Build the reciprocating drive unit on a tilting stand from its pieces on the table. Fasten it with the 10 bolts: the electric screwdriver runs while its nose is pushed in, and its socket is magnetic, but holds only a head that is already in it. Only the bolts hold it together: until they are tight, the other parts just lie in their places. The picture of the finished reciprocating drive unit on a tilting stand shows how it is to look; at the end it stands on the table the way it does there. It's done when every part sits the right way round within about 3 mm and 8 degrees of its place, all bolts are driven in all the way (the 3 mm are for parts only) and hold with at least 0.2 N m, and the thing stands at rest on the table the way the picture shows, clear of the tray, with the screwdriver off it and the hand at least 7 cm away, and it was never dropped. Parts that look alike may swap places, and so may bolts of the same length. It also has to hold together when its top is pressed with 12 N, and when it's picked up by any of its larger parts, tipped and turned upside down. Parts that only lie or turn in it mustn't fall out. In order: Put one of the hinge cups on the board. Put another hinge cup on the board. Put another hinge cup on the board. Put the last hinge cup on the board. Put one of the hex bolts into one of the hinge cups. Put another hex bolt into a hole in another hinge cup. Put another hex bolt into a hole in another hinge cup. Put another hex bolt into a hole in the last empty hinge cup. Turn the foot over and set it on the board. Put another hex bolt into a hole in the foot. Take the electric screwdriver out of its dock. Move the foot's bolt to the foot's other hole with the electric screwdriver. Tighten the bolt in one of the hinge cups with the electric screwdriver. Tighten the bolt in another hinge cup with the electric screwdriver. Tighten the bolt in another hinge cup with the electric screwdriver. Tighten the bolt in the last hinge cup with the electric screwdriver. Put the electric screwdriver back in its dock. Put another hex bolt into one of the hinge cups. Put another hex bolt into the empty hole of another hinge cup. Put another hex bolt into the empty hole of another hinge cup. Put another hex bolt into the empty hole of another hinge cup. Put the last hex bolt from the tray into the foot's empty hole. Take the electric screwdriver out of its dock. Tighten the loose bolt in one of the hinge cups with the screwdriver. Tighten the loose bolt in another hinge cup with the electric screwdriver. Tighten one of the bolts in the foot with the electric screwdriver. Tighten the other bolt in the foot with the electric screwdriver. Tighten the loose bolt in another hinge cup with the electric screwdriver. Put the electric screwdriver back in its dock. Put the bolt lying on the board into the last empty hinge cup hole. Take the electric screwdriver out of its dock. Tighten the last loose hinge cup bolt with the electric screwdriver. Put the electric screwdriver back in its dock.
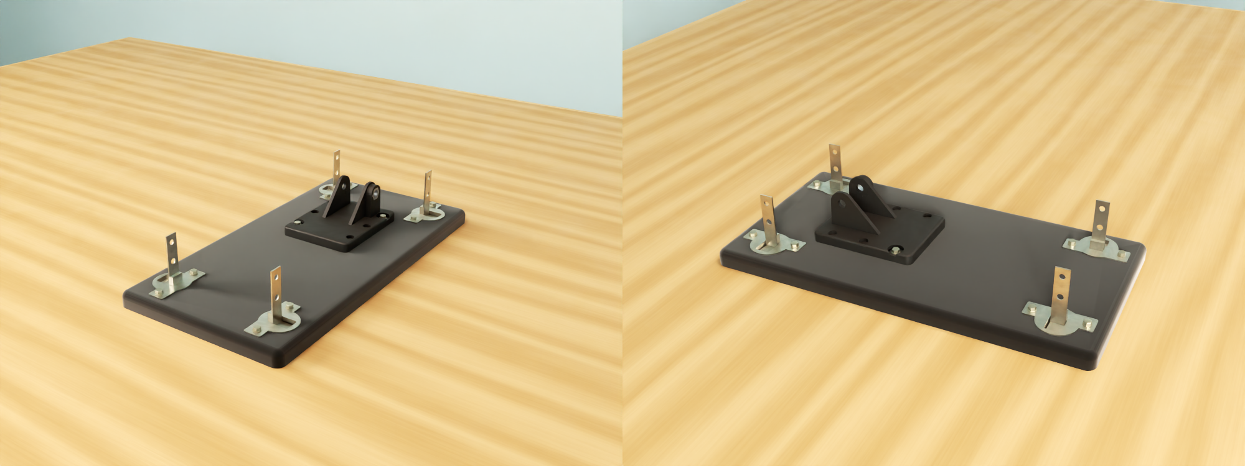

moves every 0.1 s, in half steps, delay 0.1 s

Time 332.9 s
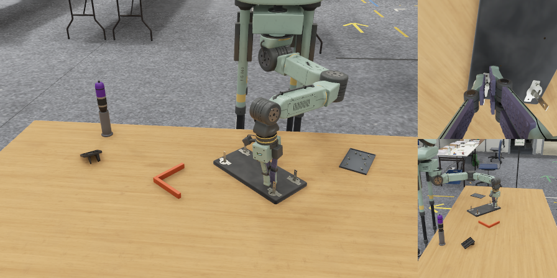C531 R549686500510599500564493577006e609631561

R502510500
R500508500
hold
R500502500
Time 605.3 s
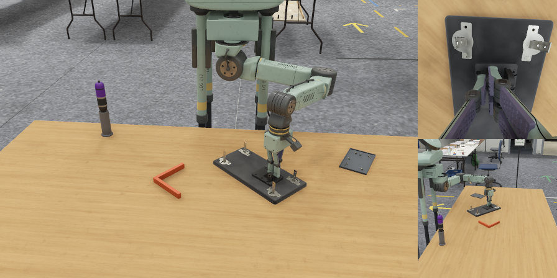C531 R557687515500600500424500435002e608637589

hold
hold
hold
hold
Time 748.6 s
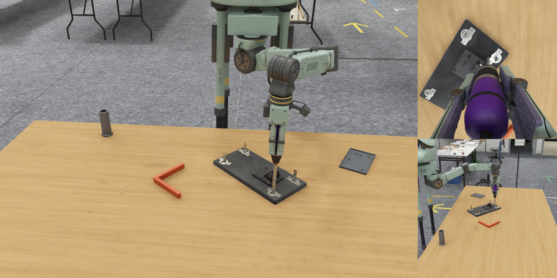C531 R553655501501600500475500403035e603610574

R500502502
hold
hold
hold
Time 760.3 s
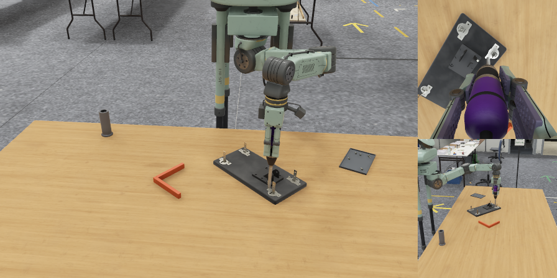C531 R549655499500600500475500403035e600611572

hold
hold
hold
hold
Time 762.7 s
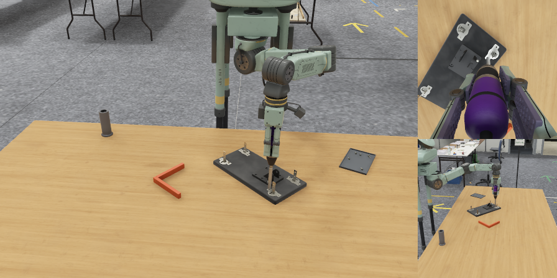C531 R550655499501600500475500403035e600610572

hold
hold
hold
hold
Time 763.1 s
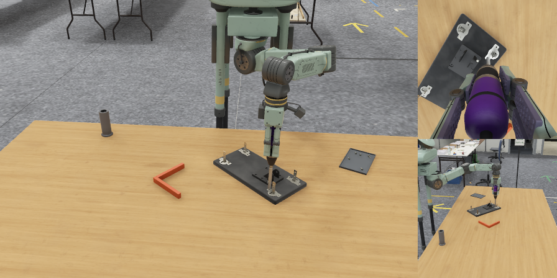C531 R550655499501600500475500403035e600610572

hold
hold
hold
hold
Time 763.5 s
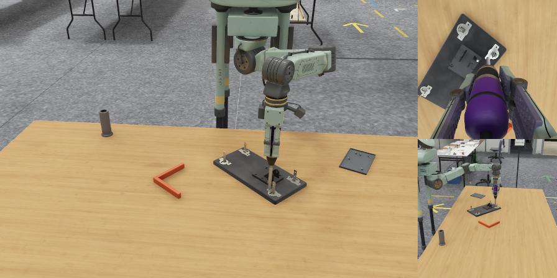C531 R550655499501600500475500403035e600610572

hold
hold
hold
hold
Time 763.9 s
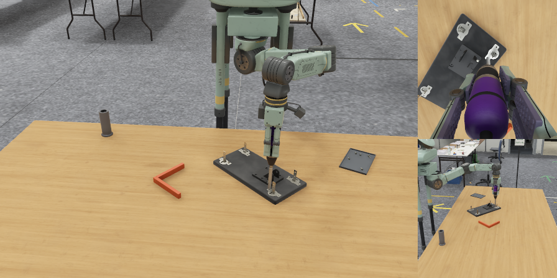C531 R550655499501600500475500403035e600610572

hold
hold
hold
hold
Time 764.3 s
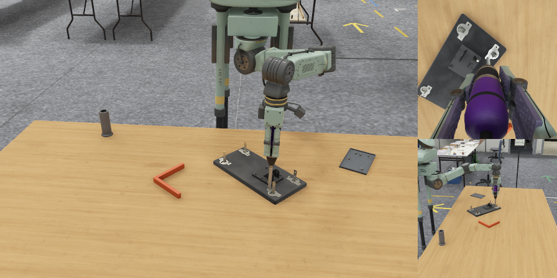C531 R550655499501600500475500403035e600610572

hold
hold
hold
R500504500
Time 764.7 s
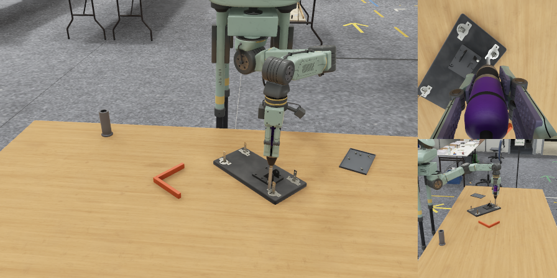C531 R550655499501600500475500403035e600610572

R500510500
R500512500
R500512498
hold
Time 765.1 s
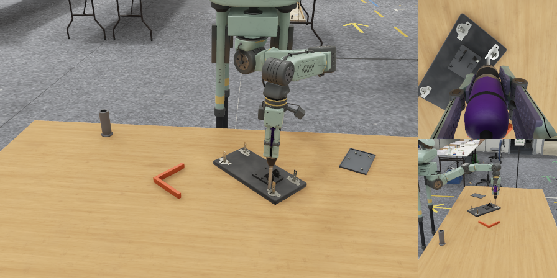C531 R550656499501600500475500403035e600611572

R500510498
hold
hold
hold
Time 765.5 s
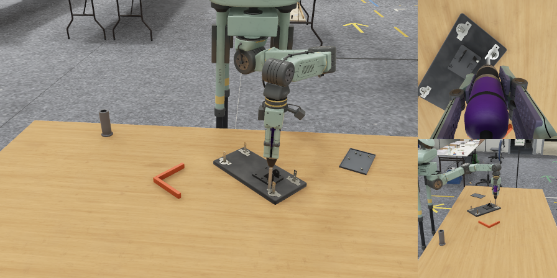C531 R550656499501600500475500403035e600611572

hold
hold
hold
R502508499
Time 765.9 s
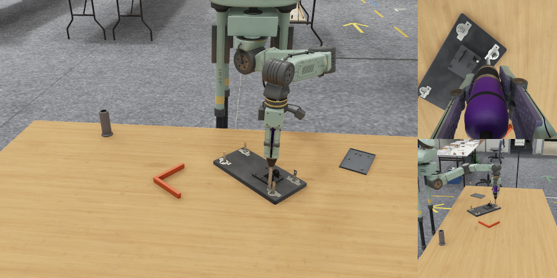C531 R550656499501600500475500403035e600611572

R502510499
hold
hold
R500508500
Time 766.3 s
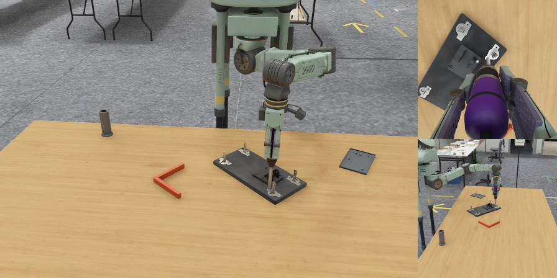C531 R550656499500600500475500403035e600611572

hold
hold
R500510498
hold
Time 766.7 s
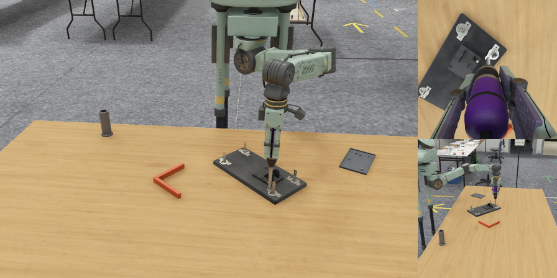C531 R550657499500600500475500403035e600611572

R500510500
hold
R502508500
hold
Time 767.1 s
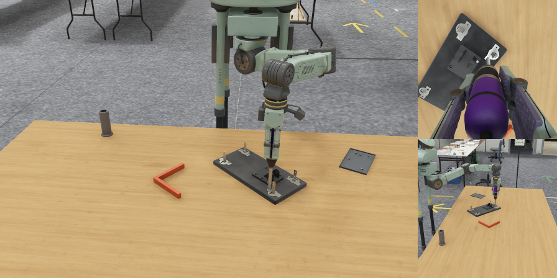C531 R550657499500600500475500403035e601611572

hold
R500508500
hold
hold
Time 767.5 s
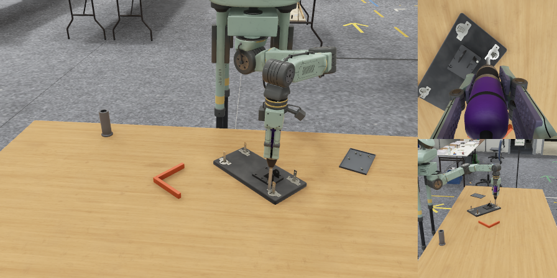C531 R550657499500600500475500403035e601611572

hold
R500508500
hold
R500510500
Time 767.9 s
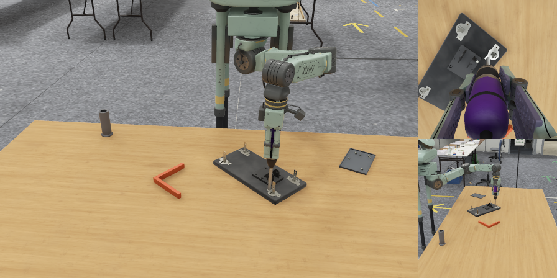C531 R550657499500600500475500403035e601611572

hold
hold
hold
hold
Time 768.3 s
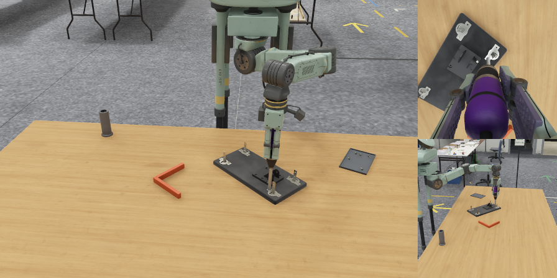C531 R550657499500600500476500403035e601612572

hold
hold
hold
hold
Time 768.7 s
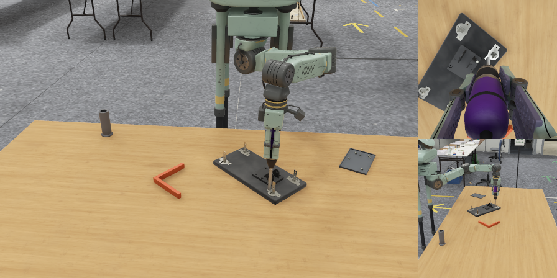C531 R550657499501600500475500403035e601611572

hold
hold
hold
hold
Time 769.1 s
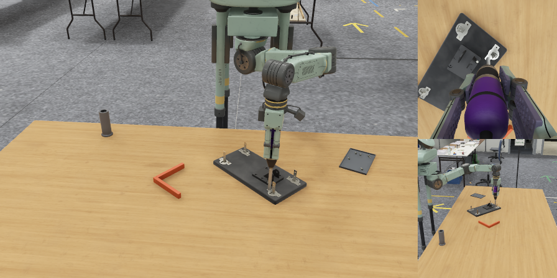C531 R550657499500600500475500403035e601611572

hold
hold
hold
hold
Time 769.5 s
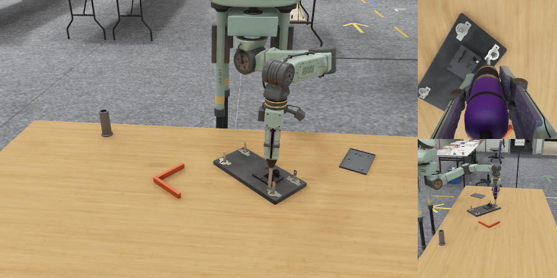C531 R550657499501600500475500403035e601611572

hold
hold
hold
hold
